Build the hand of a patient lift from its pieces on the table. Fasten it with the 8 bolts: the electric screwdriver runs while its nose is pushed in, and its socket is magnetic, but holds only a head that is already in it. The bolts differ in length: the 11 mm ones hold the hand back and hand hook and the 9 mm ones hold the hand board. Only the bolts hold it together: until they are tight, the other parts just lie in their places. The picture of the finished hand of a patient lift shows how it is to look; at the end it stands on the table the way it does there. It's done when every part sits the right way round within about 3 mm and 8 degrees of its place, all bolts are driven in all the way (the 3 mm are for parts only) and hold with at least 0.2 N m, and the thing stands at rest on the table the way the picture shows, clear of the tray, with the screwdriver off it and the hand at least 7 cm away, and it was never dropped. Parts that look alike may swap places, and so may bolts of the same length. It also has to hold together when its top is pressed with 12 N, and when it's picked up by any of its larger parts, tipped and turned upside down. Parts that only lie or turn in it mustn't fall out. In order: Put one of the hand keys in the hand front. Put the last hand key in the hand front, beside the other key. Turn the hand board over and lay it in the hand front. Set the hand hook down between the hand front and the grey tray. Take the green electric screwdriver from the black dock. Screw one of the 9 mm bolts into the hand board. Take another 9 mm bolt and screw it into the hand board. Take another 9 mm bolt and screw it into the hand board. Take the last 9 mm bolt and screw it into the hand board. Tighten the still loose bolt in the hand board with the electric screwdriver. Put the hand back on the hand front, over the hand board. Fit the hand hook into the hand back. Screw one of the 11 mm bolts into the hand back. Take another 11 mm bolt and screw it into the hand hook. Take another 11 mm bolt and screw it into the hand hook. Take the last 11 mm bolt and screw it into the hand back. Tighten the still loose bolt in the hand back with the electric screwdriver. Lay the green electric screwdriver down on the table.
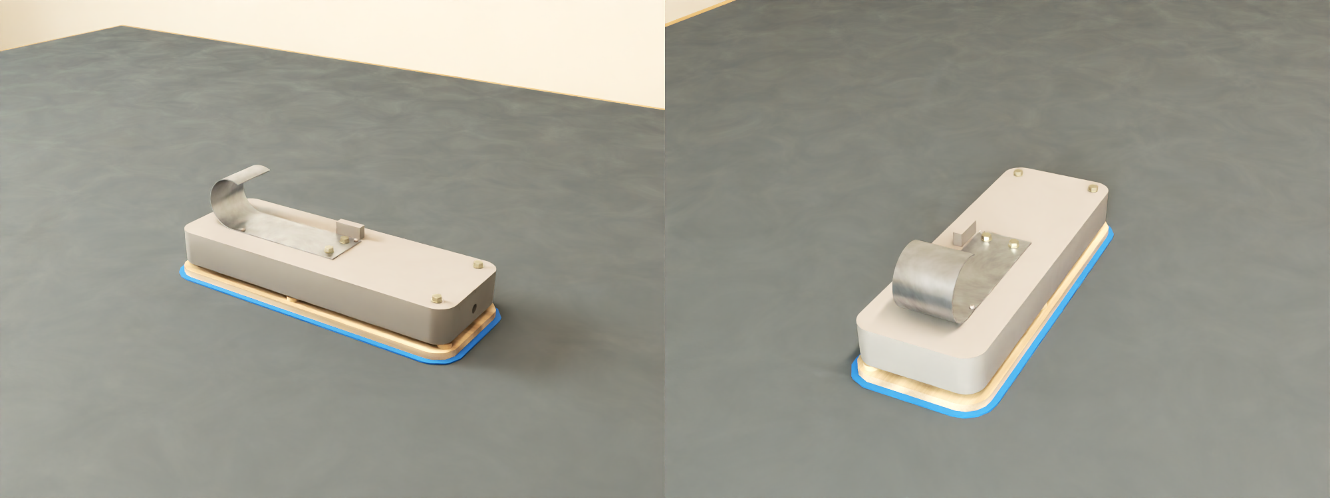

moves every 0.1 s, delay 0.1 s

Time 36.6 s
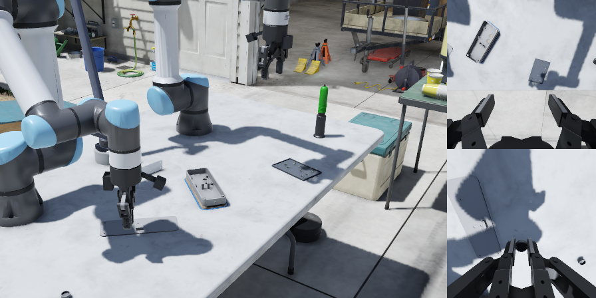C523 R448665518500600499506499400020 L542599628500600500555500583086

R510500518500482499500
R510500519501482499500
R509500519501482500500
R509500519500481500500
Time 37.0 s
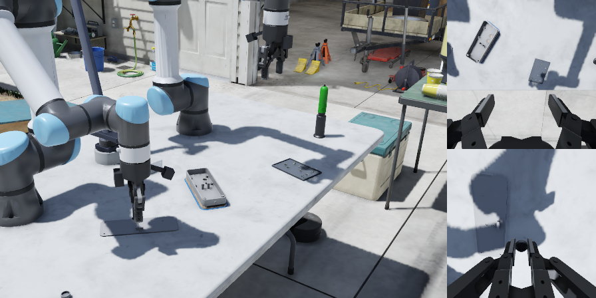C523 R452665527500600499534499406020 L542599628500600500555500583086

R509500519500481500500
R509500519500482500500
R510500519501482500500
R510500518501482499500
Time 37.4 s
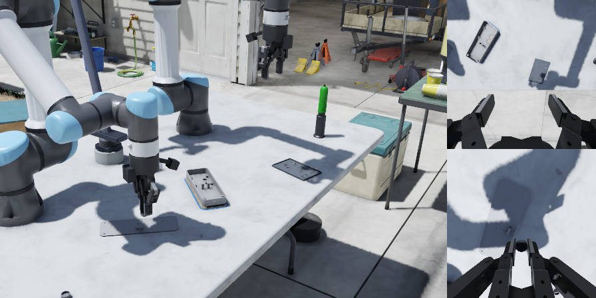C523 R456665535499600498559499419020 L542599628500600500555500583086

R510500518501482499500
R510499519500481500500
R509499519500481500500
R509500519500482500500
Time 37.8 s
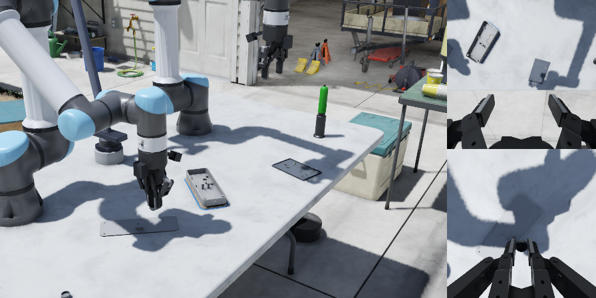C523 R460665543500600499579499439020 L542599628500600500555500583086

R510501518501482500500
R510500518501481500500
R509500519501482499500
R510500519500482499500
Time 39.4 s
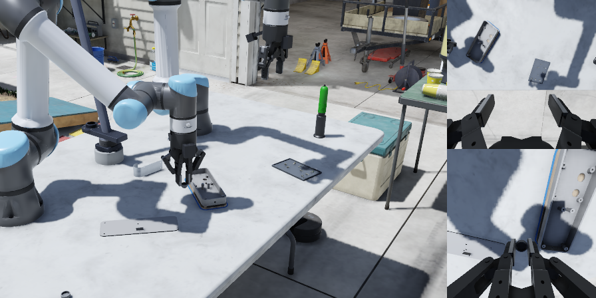C523 R477665577500600499588500547020 L542599628500600500555500583086

R510500518501482500500
R510500518501482500500
R509500518500482499500
R509500519500482499500
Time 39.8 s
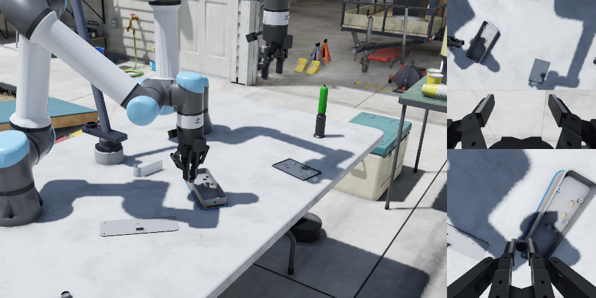C523 R482665585500600499572501570020 L542599628500600500555500583086

R510501519500481500500
R510503518501481500500
R509503519501482500500
R509504519500482500500
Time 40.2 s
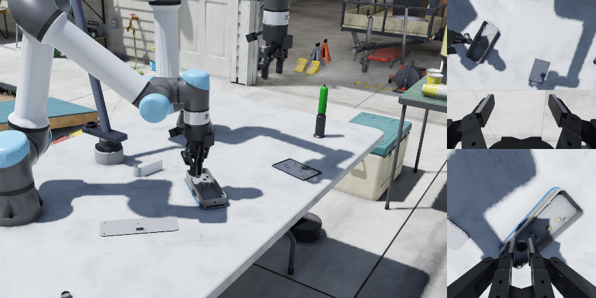C523 R486666594500600499549501587020 L542599628500600500555500583086

R510504519500481499500
R509505518500482499500
R509505517501483500500
R508507515501485500500
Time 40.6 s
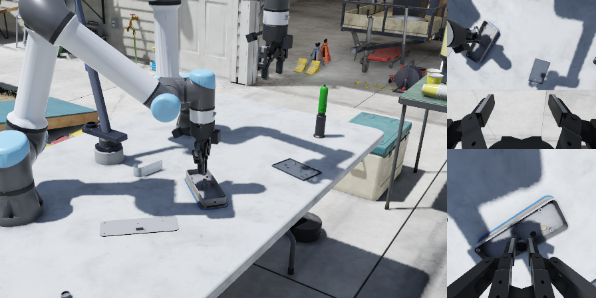C523 R490667602501600499523501597020 L542599628500600500555500583086

R506508512500488500500
R504507508500492499500
R503505504500496500500
R501503502501498500500
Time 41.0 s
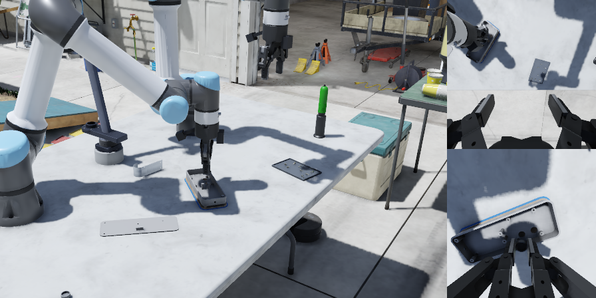C523 R493670607501600499504501600020 L542599628500600500555500583086

hold
hold
hold
hold
hold
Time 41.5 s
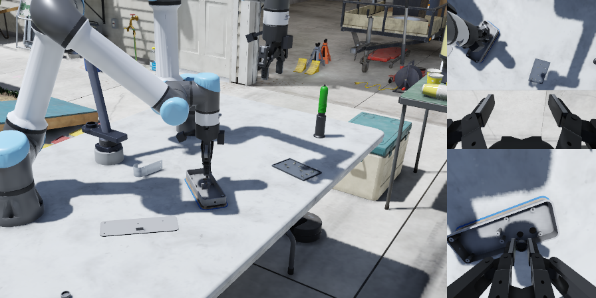C523 R493671608501600500503500600020 L542599628500600500555500583086

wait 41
R500501500
R499502499
R499504499
R499507499
R498510499
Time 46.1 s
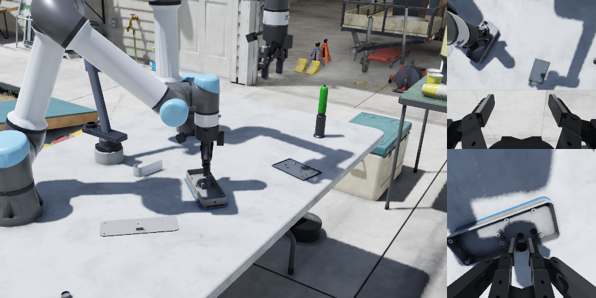C523 R493673608501600500503500600020 L542599628500600500555500583086

R498510499
R499510500
R500508500
R500507500
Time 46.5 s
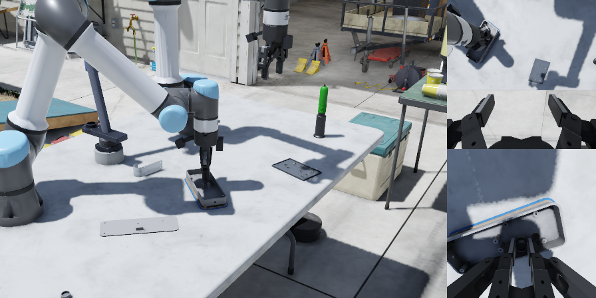C523 R492677607500600500503500600020 L542599628500600500555500583086

R500505500
R500504500
hold
R500504500
R500505500
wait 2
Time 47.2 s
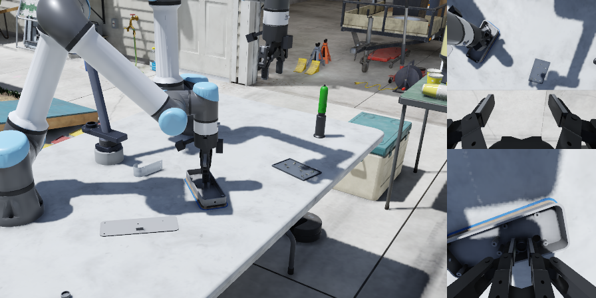C523 R492678607501600500503500600020 L542599628500600500555500583086

R500505500500500501515
R500505500500500501505
hold
hold
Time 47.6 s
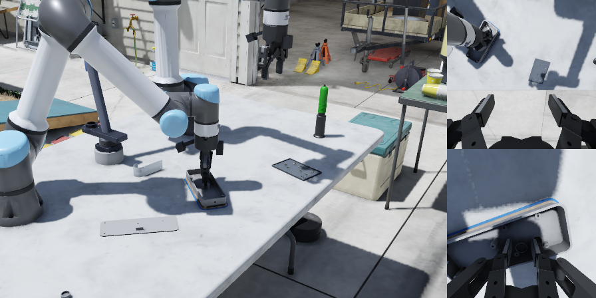C523 R492680607500600500503500600025 L542599628500600500555500583086

R500498500
R500495500
R500491500
R500486500
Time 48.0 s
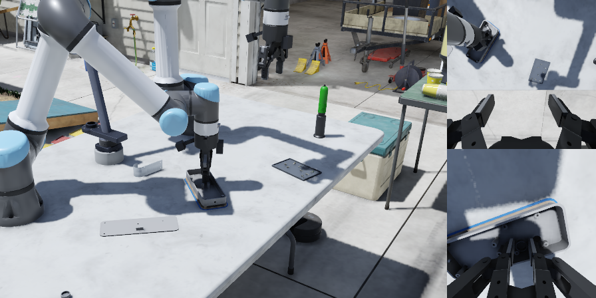C523 R492678607500600500503500600025 L542599628500600500555500583086

R499483500
R500486500
R500491500
hold
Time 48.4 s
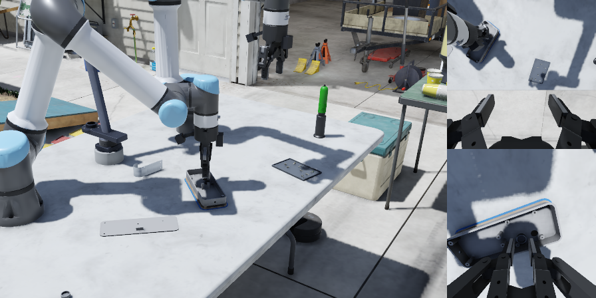C523 R492672607500600500503500600025 L542599628500600500555500583086

hold
hold
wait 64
R500500499500500500506
R499499497500502500500
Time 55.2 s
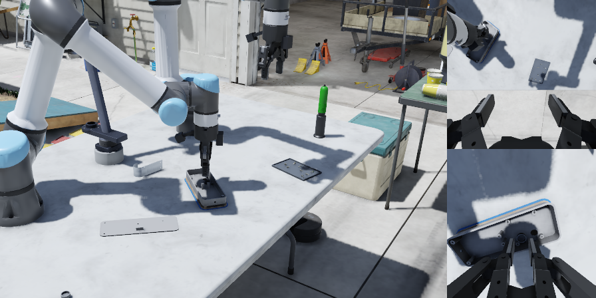C523 R492672607500600500503500600025 L542599628500600500555500583086

R498497495500505500500
R496496490500509500500
R494494486500513500500
R491492482500516500500
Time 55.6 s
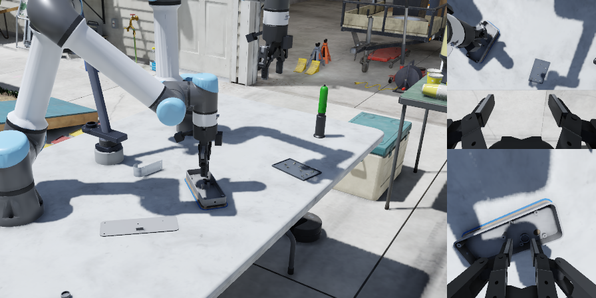C523 R491671605500600500510500599031 L542599628500600500555500583086

R490492479500518500500
R490492478499519500500
R490493478499519500500
R490494479500518500500
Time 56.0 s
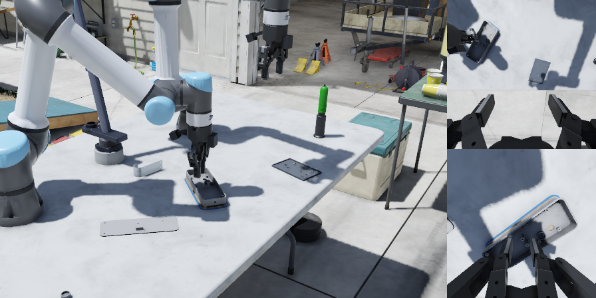C523 R487667596501600500536500593031 L542599628500600500555500583086

R489496478500519501500
R489498478500519501500
R490498477499519500500
R490499477499518501500
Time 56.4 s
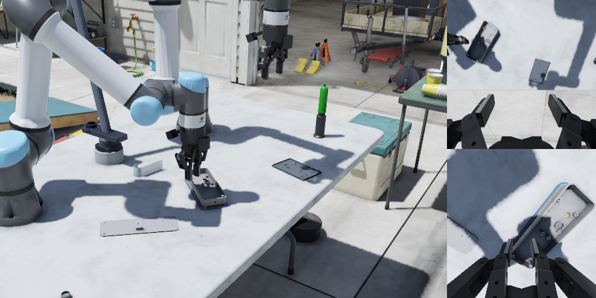C523 R482665586501600500561499579031 L542599628500600500555500583086

R490500477500519501500
R489501476500519500500
R489500476499519500500
R489500477499519501500
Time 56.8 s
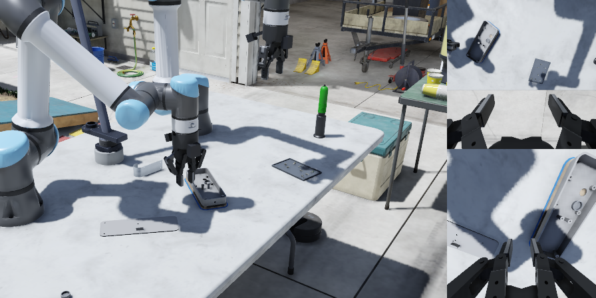C523 R477665574501600500583499555031 L542599628500600500555500583086

R490500477500519501500
R490500477500519500500
R490500478499518500500
R489500477499519500500
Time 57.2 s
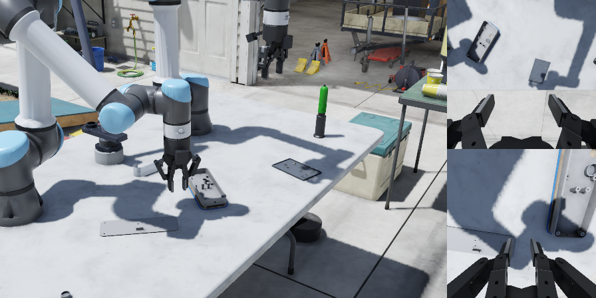C523 R473665565500600500595499532031 L542599628500600500555500583086

R490500477499519500500
R489500477500519501500
R489500478500519501500
R490500477499519500500
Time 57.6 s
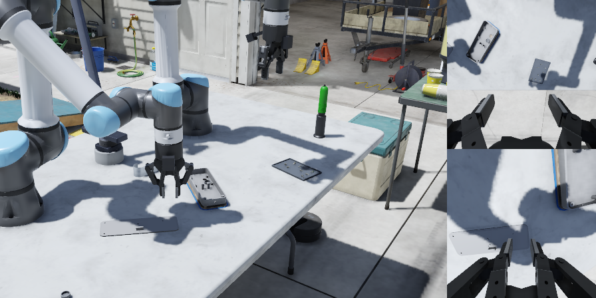C523 R468665555500600500600500504031 L542599628500600500555500583086

R490500477499518500500
R489499476500519501500
R489500477500519501500
R490501477499519500500
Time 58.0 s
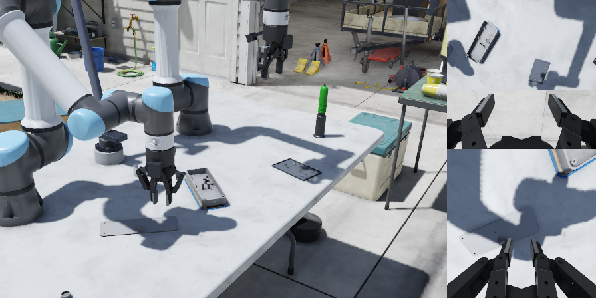C523 R464665545500600500597500475031 L542599628500600500555500583086

R490501478499519500500
R489500477500519500500
R489500477500519501500
R489500477499519501500
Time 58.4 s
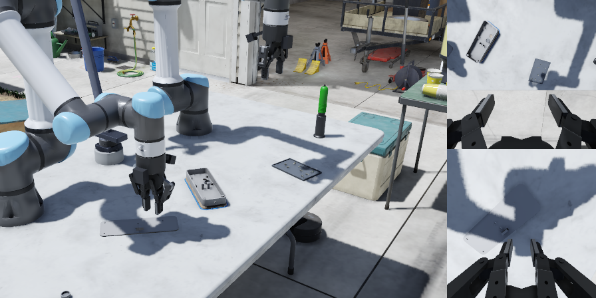C523 R459665535501600500585499448031 L542599628500600500555500583086

R489500477499519500500
R490500477500518500500
R490500477500519501500
R489500477500519501500
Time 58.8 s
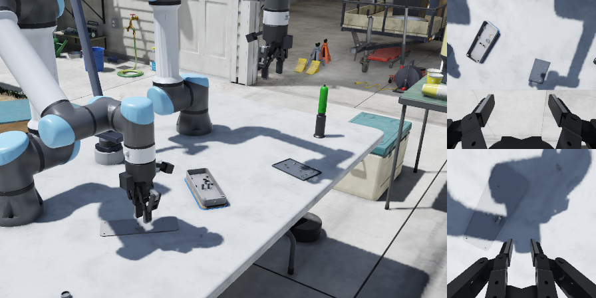C523 R454665525501600500567499426031 L542599628500600500555500583086

R489500477499518500500
R489500477499519500500
R489499477499519500500
R489499477500519501500
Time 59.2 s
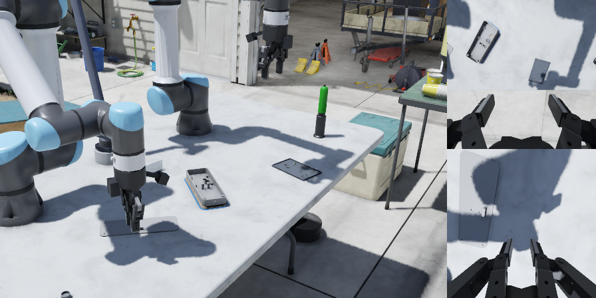C523 R449666514500600500543499410031 L542599628500600500555500583086

R490500476500519501500
R490501476500519500500
R489501476499519500500
R489500477499519501500
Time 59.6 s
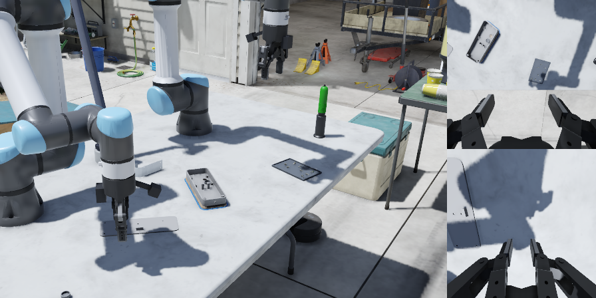C523 R445665504500600500515500401031 L542599628500600500555500583086

R490500478500518501500
R490500478500519500500
R490500477499519500500
R490499477499519500500
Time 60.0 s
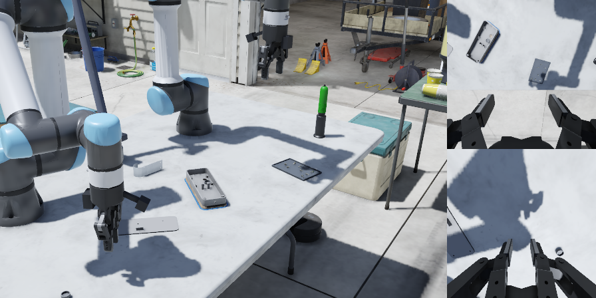C523 R440666494500600500486500401031 L542599628500600500555500583086

R490500478500518500500
R489501477500519500500
R489501476500519501500
R489502476500519501500
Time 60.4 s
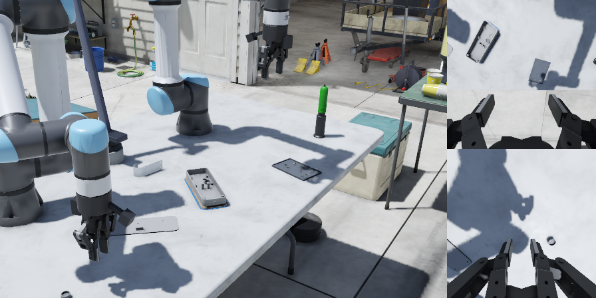C523 R436666484500600500458500409031 L542599628500600500555500583086

R489504478499519500500
R490506478499519500500
R491507478500519500500
R490509479500518500500
